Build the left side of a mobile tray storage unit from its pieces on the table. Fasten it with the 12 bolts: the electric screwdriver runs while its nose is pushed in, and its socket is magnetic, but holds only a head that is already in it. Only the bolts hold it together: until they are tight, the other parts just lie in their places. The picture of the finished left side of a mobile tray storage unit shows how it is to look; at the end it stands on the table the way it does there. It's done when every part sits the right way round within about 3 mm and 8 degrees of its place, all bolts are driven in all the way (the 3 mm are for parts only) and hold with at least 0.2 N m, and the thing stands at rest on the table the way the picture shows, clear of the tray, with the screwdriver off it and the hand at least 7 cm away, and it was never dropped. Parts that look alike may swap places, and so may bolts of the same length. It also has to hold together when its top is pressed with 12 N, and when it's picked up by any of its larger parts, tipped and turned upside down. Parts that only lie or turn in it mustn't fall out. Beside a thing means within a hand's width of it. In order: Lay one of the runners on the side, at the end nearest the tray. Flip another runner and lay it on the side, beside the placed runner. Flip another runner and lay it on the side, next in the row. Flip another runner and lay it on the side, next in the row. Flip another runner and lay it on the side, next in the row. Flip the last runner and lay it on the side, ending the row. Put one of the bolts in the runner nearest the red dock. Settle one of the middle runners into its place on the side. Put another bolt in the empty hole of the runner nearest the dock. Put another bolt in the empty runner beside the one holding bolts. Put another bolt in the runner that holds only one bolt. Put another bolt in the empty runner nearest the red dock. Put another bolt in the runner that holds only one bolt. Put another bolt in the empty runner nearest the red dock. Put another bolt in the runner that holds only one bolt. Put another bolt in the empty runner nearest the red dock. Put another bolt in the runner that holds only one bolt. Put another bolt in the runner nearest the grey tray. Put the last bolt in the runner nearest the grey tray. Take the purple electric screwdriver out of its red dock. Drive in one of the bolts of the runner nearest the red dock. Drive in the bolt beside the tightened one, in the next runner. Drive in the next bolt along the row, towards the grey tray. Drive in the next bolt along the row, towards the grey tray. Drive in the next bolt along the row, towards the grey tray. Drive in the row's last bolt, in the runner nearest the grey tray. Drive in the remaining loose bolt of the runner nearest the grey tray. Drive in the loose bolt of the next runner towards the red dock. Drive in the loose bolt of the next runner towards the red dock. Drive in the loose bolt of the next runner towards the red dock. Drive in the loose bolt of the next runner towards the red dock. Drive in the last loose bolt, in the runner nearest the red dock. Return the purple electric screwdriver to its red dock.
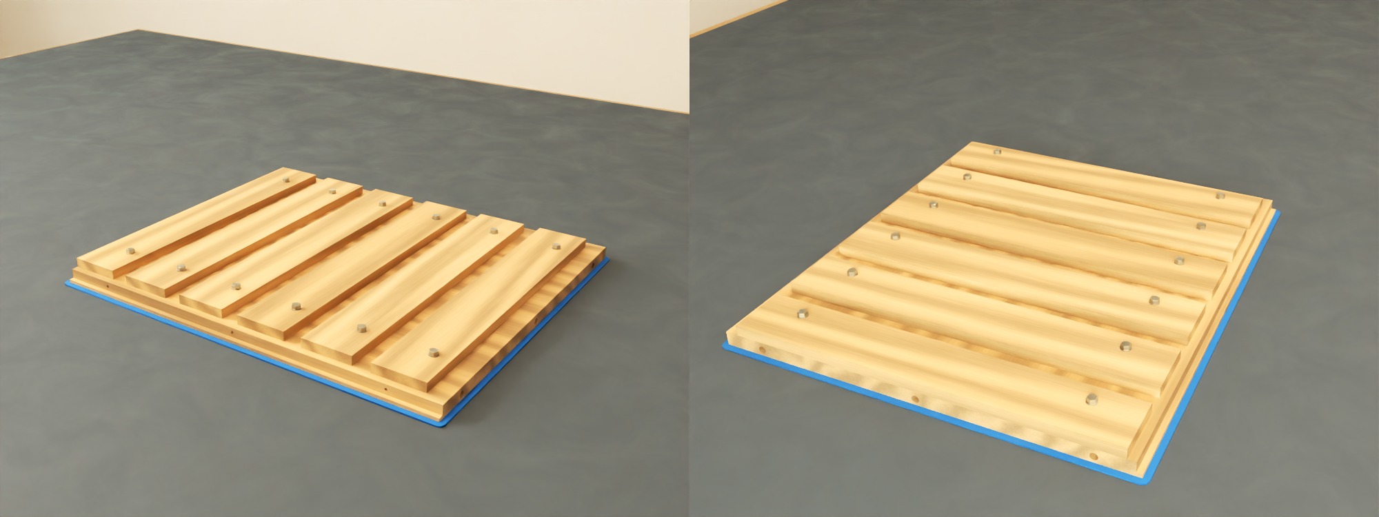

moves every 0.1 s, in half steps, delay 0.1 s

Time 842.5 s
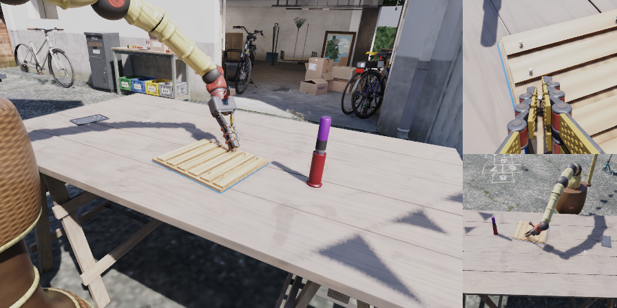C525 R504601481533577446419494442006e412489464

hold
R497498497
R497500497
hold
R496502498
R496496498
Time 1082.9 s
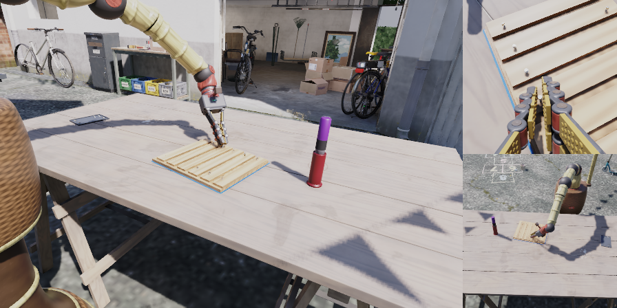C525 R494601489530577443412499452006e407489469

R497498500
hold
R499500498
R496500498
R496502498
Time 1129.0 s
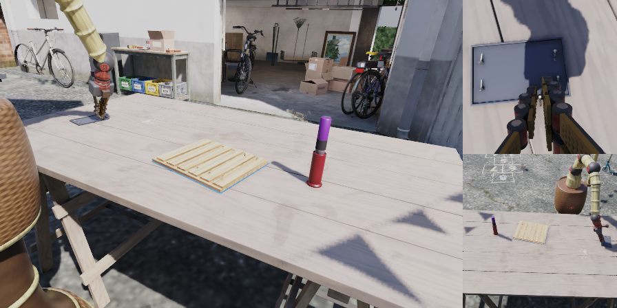C525 R345604567464587533567499574007e352460483

R502502496
R500496497
hold
hold
hold
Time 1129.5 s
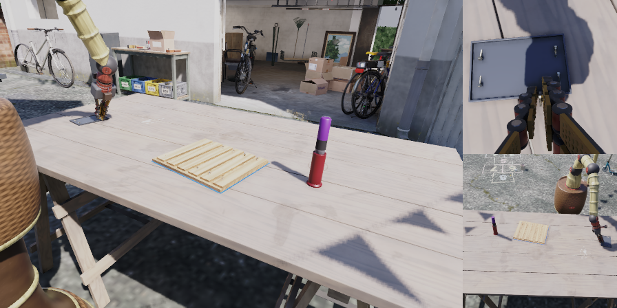C525 R346605567462586534567500575007e353462483

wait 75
R500498497
R500502500
R500506500
R500504500
R502500499
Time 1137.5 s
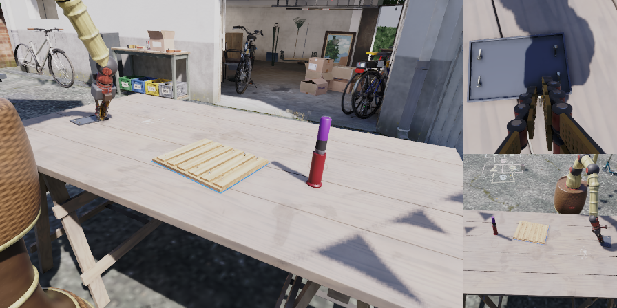C525 R346607567462586534566500575007e353463483

R502500499
hold
hold
hold
hold
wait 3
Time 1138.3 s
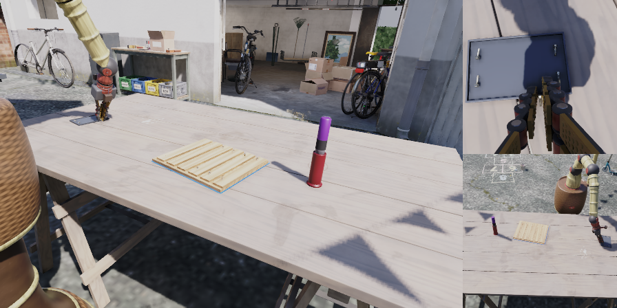C525 R346607567462586534567500575007e353463483

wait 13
R502500499502500499505
hold
hold
hold
hold
hold
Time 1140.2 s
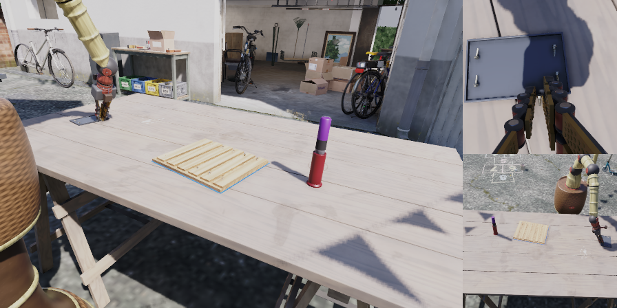C525 R346607568463586534566499575011e353463483

R499498496
R499490496
R499488496493500495500
R497488500483498483500
R493494501474496472500
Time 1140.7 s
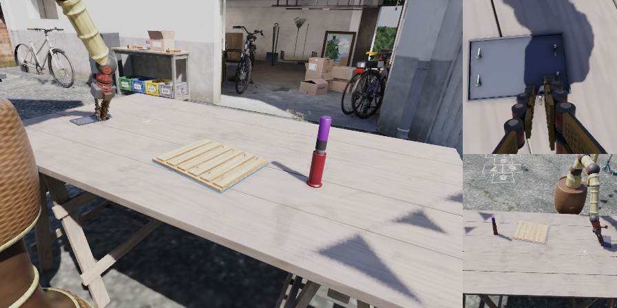C525 R346606567465588531566500575012e352462483

R491496502471494464500
R494496502467494460500
R495496504466494458500
R495496504467494457500
R497498503472494463500
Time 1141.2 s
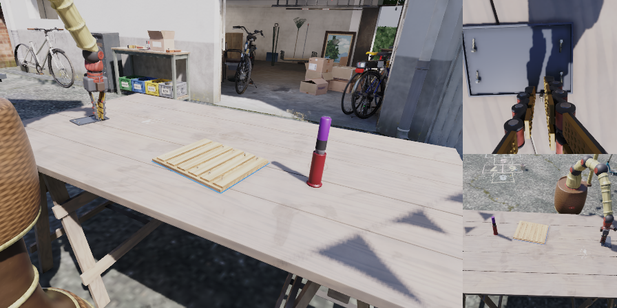C525 R344606568495600503562501578012e340460493

R498496501482496471500
R502496499490498485500
hold
hold
hold
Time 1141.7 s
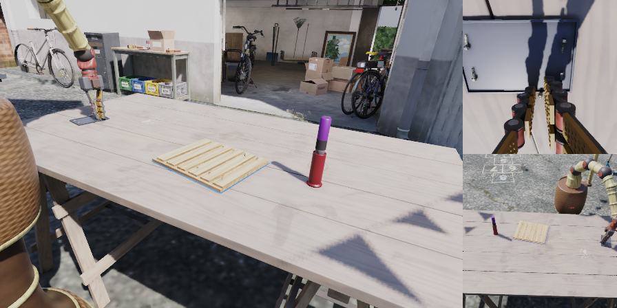C525 R343606569511599491560500580012e332466498

hold
hold
R500496497
hold
hold
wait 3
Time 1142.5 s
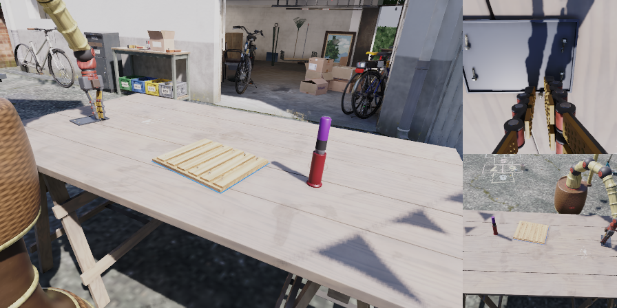C525 R343606569512599491560500580012e331466498

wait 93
R500498497
R502500499
R502500499
R500500497
R500502497
R500502497
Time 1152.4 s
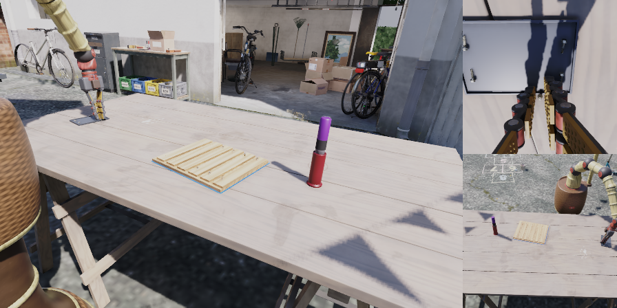C525 R343607569511599491560500580012e332466498

R499502498
hold
R499500496
hold
hold
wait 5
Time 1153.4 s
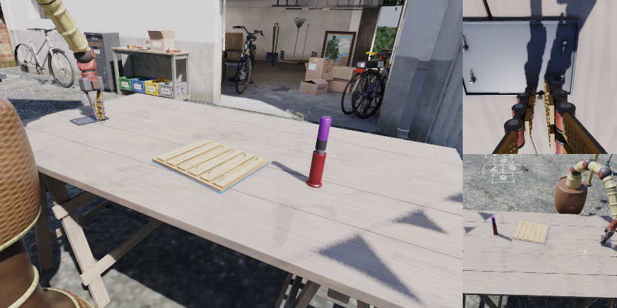C525 R343608569512599491560500580012e331467499

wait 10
R499500496500500500503
R499500496500500500497
hold
hold
R499500496500500500507
hold
hold
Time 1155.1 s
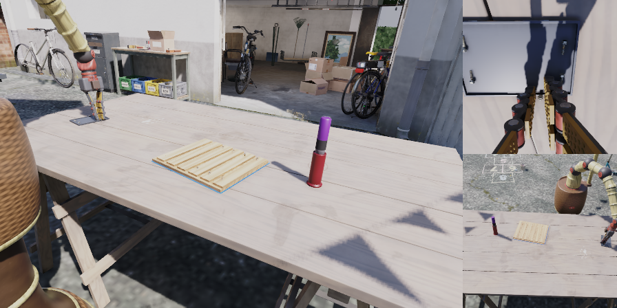C525 R343608569512599492560500580012e331467499

hold
R502500496500500500493
hold
hold
hold
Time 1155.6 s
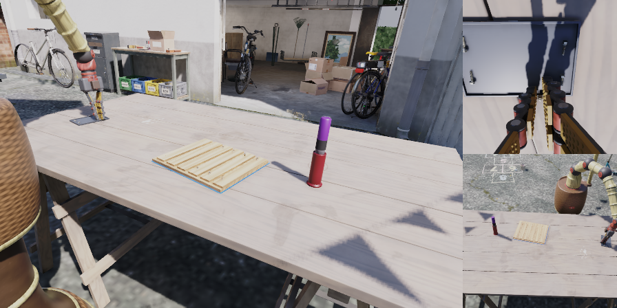C525 R343608569512599492560499580008e331467499

hold
hold
hold
hold
hold
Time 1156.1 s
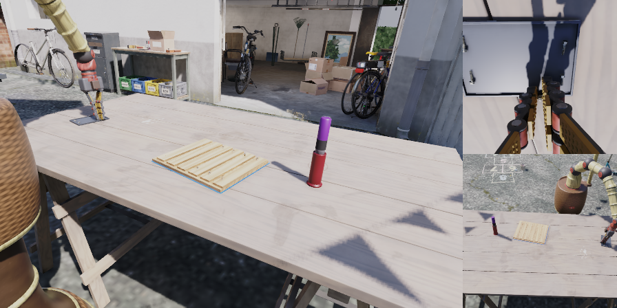C525 R343608569512599492560499580006e331467499

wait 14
R501492494
R501478494
R506462492
R516450482
R532446463500502503500
R545440448
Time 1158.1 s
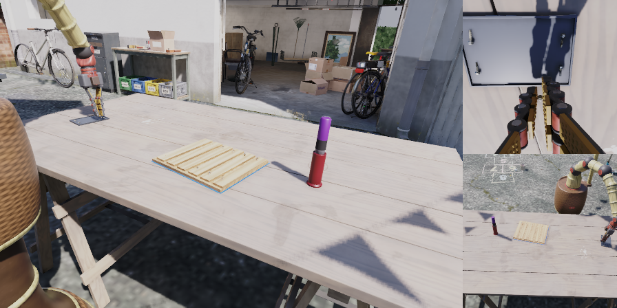C525 R344603568512599492560499580006e332461496

R555444437503506503500
R563460428505512506500
R567478424509514511500
R570492425510516512500
R570496425512518511500
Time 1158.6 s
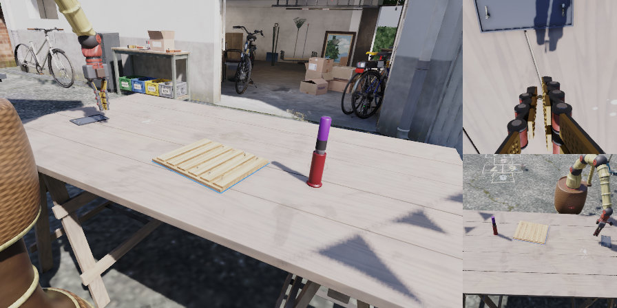C525 R359591551506600496566499575006e342445484

R568494421512520511500
R566494420513520510500
R568496421513518510500
R569498423513518510500
R569498423513518510500
